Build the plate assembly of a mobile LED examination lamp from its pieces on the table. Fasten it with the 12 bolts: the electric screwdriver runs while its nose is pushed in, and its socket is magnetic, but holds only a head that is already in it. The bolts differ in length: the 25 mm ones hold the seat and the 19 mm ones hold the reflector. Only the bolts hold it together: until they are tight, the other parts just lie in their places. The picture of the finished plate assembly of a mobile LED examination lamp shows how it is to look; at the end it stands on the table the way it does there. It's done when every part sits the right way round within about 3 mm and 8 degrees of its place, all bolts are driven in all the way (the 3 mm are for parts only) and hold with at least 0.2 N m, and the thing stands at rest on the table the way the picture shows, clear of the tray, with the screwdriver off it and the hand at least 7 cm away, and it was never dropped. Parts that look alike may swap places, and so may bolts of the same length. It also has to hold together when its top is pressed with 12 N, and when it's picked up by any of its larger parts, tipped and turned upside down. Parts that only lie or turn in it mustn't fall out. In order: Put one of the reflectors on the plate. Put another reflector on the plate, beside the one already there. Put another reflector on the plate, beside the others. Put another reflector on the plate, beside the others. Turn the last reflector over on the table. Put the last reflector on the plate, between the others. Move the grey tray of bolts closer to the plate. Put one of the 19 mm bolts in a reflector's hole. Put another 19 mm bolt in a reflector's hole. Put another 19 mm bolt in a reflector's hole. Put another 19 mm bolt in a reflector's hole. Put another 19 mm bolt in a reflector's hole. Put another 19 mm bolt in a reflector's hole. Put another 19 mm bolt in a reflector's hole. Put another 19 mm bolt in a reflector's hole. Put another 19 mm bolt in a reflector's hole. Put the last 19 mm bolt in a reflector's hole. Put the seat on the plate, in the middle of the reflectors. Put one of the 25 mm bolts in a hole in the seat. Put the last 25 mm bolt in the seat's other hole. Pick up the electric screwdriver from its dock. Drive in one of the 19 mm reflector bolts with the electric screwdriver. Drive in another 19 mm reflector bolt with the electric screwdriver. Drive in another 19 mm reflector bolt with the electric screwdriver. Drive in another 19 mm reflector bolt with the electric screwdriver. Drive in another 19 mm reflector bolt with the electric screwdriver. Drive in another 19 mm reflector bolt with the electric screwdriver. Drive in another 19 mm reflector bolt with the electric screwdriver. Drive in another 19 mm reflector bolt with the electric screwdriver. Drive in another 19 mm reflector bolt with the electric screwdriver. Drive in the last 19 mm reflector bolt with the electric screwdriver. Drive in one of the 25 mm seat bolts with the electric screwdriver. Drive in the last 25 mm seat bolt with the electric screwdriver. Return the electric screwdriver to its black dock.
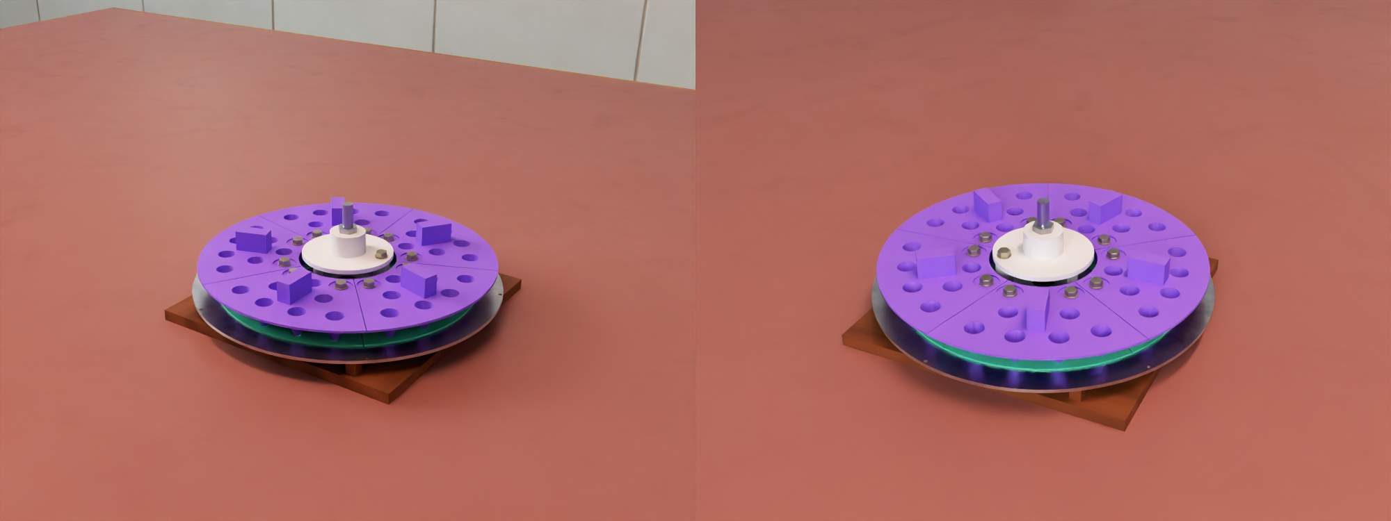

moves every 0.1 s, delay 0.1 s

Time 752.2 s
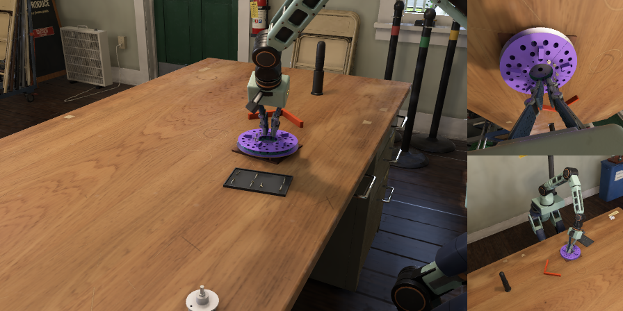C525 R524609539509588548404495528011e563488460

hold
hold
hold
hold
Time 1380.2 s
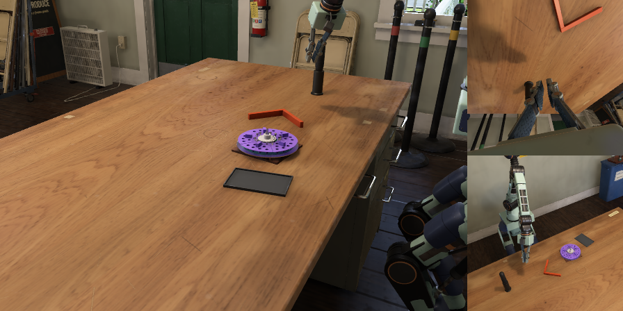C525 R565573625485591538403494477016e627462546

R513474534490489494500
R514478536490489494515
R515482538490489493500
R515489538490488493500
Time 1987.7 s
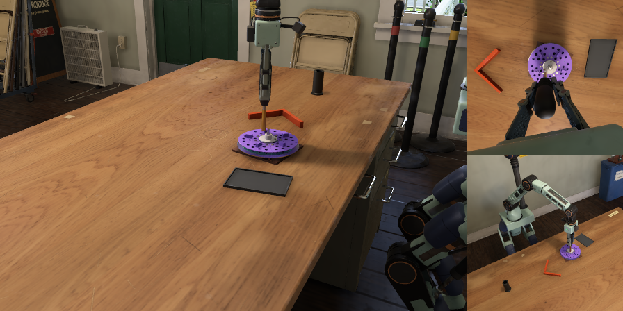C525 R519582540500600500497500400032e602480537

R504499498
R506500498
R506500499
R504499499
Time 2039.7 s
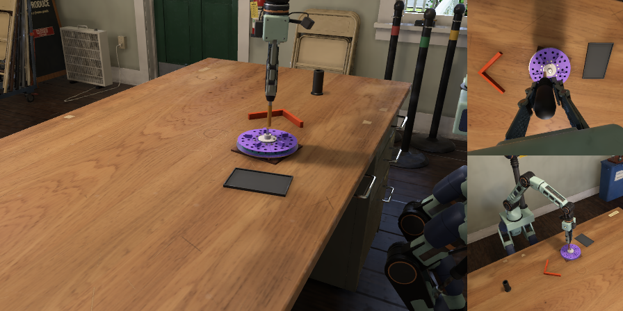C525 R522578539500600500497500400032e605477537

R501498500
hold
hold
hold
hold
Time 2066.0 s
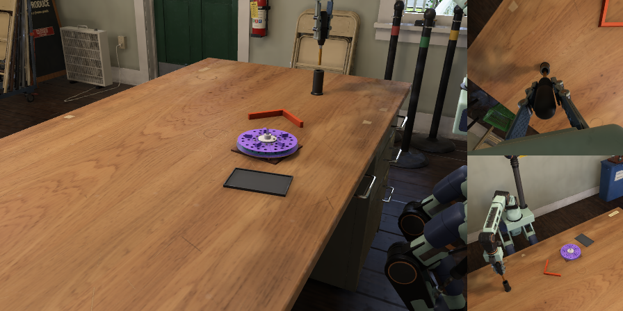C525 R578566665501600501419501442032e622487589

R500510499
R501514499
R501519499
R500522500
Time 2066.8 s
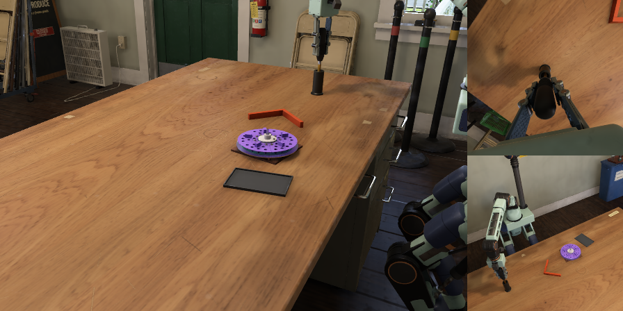C525 R578583665501600501419501441032e620491591

R500519500
R500513500
R500509499
R500505499
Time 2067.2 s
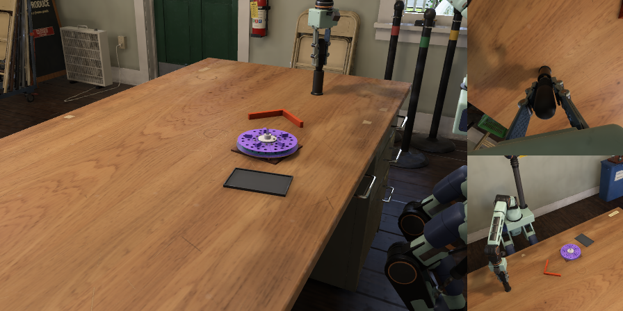C525 R579591665501600501419501441032e619493592

R500501500
hold
hold
R500500499
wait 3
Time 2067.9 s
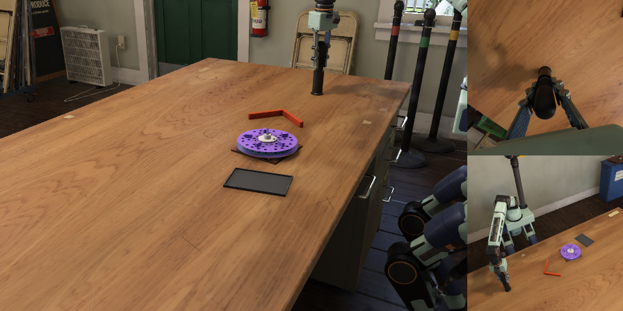C525 R579592665501600501419501441032e619493592

hold
hold
hold
R500501499499500500516
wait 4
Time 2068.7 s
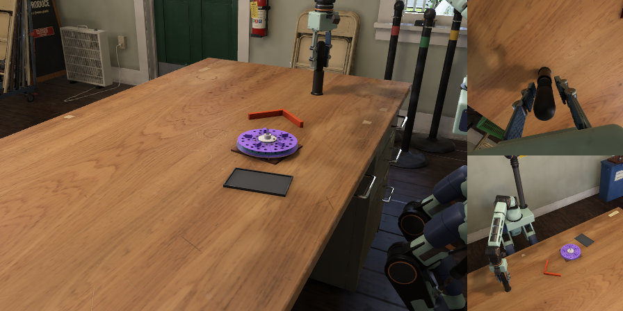C525 R579592665501600500419501441048e619494592

hold
hold
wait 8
R500497500
R500494501
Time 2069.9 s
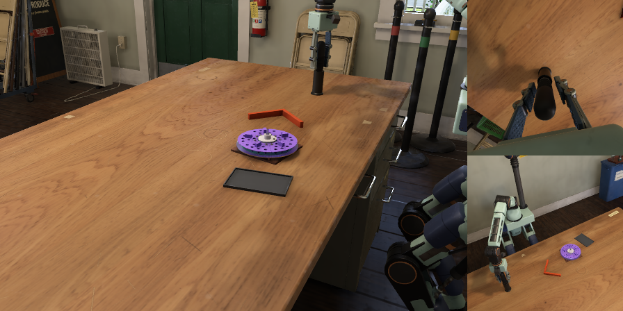C525 R579592665501600500419501441048e619493592

R499488501
R500483501
R500475500
R500468500
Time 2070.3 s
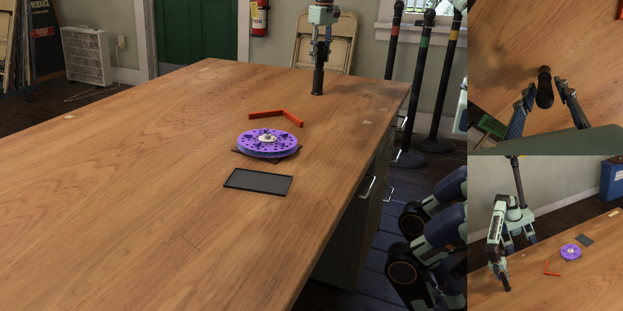C525 R579584665501600500419501441048e620491591

R500463498
R500461497
R499462499
R500466501500500500500
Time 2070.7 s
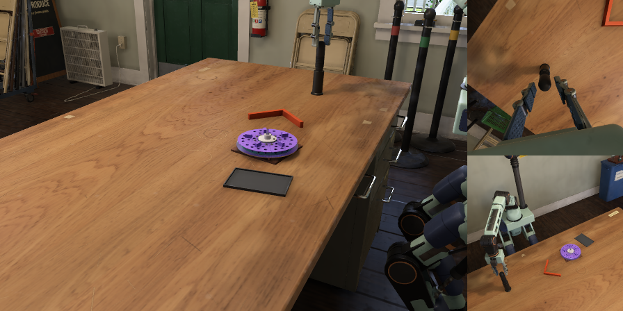C525 R578568664500600501419501441048e622487589

R500475502
R500484501
R500493500
hold
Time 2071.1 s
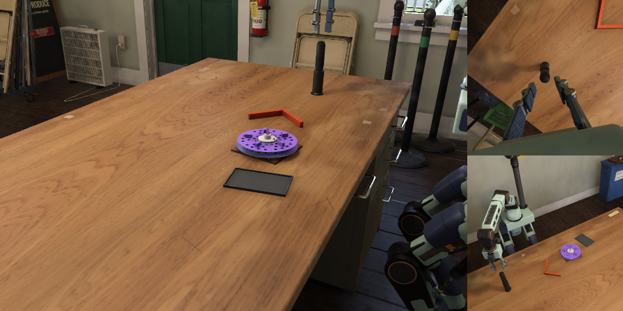C525 R578560665500600501419501442048e623486589

hold
hold
hold
hold
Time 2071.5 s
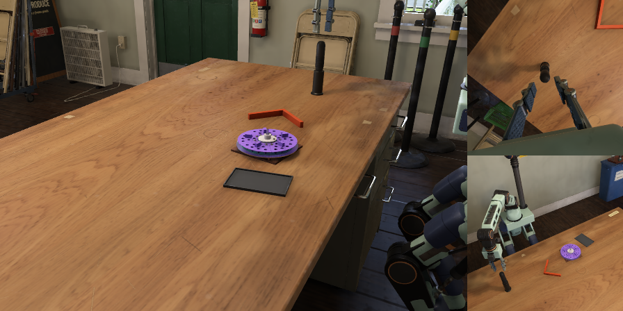C525 R578560665500600501419501442048e623486589

hold
hold
hold
hold
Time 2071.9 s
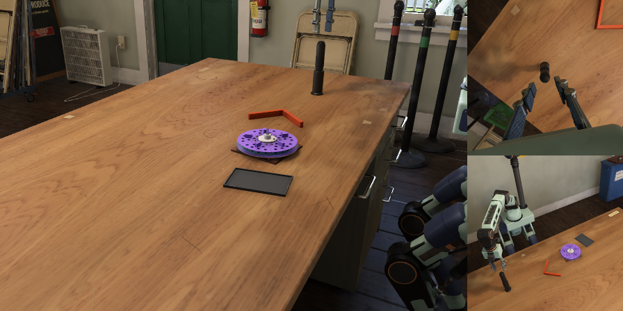C525 R578560665501600501419501442048e623486589

done
